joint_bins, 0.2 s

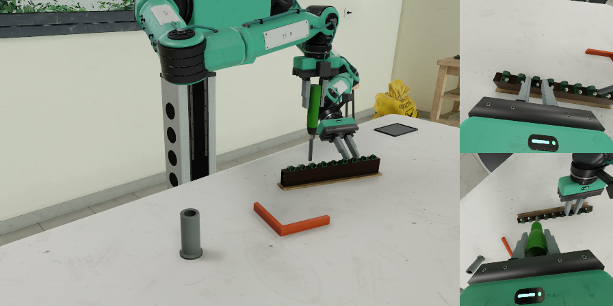R joints 74 25 -77 109 79 -100 103, 506 -40 231, 0 0 -100, 36 93 0, 34. L joints 30 38 -67 115 -4 -56 60, 560 85 66, 76 -30 -57, -36 -93 0, 23. Torso joints 672. Base. Camera 1161 -897 500, -70 61 -36, 65 76 0

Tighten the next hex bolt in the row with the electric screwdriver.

128 128 128 128 128 128 128 55 128 128 128 128 128 128 128 52 128 128 128 128
